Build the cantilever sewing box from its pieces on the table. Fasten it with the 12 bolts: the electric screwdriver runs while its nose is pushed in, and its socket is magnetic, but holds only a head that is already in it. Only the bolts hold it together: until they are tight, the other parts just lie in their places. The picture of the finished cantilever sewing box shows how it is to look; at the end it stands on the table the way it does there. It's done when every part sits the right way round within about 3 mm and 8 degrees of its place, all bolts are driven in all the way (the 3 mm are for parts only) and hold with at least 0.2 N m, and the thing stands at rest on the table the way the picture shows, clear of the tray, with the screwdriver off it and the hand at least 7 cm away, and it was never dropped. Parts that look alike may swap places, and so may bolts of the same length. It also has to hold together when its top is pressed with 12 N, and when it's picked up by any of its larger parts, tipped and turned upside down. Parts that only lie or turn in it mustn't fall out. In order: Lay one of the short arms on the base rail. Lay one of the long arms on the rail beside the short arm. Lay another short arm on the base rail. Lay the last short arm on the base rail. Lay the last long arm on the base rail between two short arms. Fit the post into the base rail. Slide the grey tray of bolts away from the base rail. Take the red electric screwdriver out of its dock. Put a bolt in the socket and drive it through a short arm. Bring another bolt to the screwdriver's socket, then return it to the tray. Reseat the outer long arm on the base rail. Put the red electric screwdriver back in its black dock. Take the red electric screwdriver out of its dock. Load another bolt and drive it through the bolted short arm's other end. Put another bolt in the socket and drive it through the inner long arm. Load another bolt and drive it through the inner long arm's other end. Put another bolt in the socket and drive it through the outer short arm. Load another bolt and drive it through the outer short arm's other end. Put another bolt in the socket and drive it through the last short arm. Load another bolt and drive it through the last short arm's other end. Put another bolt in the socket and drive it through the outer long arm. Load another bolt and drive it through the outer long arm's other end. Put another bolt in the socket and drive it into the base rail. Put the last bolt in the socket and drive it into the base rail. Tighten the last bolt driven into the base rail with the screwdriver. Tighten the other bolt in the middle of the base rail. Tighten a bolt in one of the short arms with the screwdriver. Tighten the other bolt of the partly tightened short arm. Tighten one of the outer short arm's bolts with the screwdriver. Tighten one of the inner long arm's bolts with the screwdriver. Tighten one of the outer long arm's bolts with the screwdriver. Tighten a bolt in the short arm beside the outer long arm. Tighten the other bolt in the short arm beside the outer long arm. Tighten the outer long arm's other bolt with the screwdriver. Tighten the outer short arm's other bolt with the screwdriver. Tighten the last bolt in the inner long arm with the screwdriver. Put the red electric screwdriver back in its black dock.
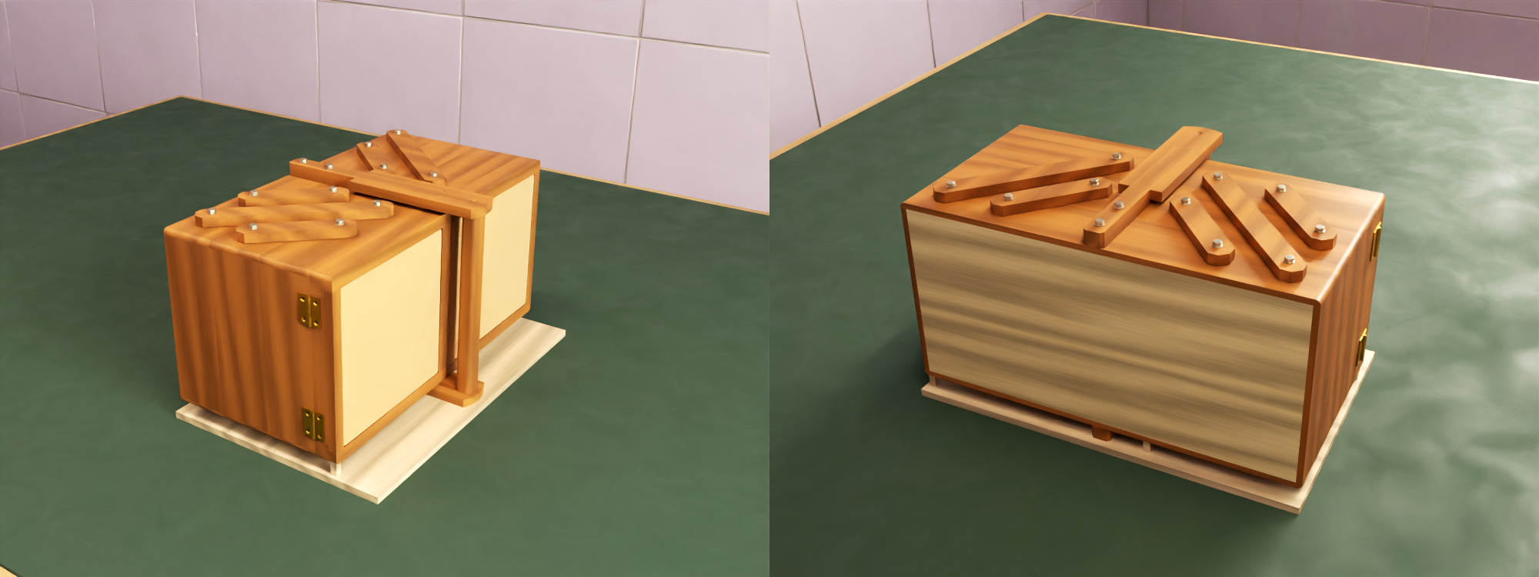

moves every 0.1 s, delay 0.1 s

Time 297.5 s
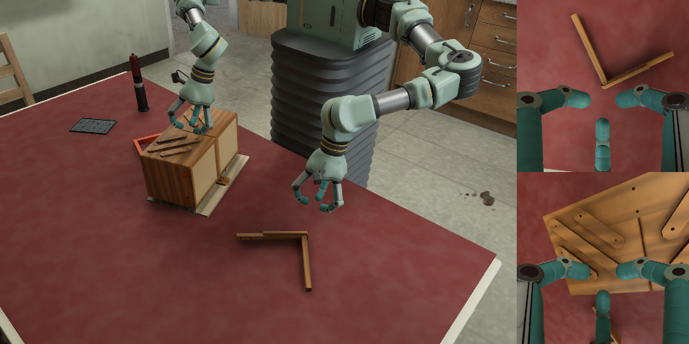C538 R449655500470595488588533535035t500475632i522513633m478513633e450582574 L530674439480597486402479496034t500525633i522488632m478487633e609601469

L496514492498508498500
L498506497
hold
L500499501499500500500
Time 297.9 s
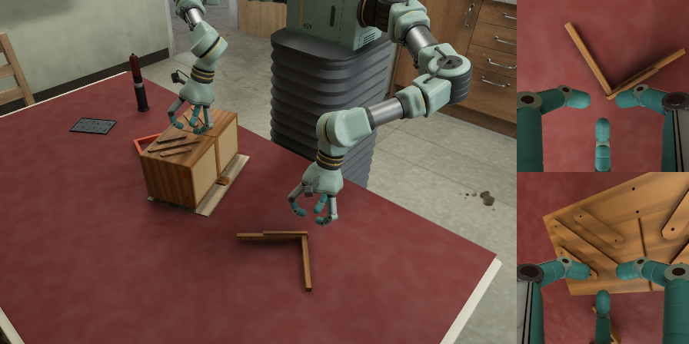C538 R449655500470595488588533535035t500475632i522513633m478513633e450582574 L529680436481597486402482505034t500525633i522488632m478487633e605604469

hold
hold
hold
hold
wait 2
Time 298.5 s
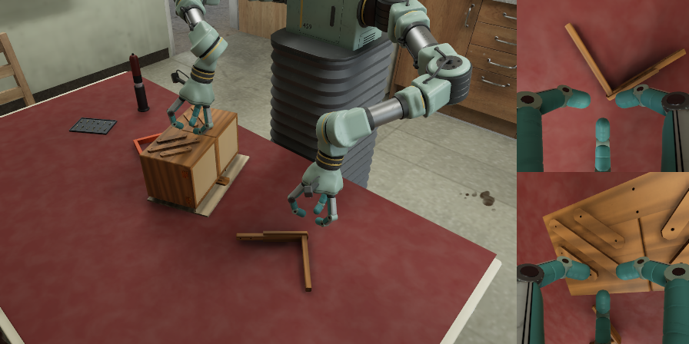C538 R449655500470595488588533535035t500475632i522513633m478513633e450582574 L529680436481597485402482505034t500525633i522488632m478487633e605604469

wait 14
L500500501
L500508498
L499519494
L498534488
L496547483
L496554481
